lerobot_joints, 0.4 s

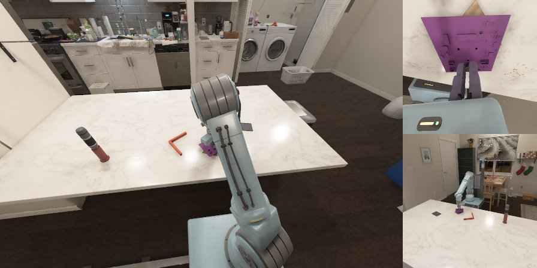R joints -29 36 -30 110 7 52 114, 523 48 817, -7 -5 -100, 64 -77 0, 8. Torso joints 407. Base. Camera 21 175 1398, 71 -8 -70, -12 -99 0
{"j1.pos": -28.9, "j2.pos": 35.8, "j3.pos": -30.1, "j4.pos": 109.7, "j5.pos": 6.9, "j6.pos": 51.7, "j7.pos": 114.4, "grip.pos": 11, "t1.pos": 407.1, "forward.pos": 0.0, "left.pos": 0.0, "turn_left.pos": 0.0}

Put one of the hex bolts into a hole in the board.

{"j1.pos": -31.8, "j2.pos": 36.3, "j3.pos": -32.1, "j4.pos": 111.7, "j5.pos": 7.4, "j6.pos": 46.7, "j7.pos": 118.0, "grip.pos": 0, "t1.pos": 407.1, "forward.pos": 0.0, "left.pos": 0.0, "turn_left.pos": 0.0}
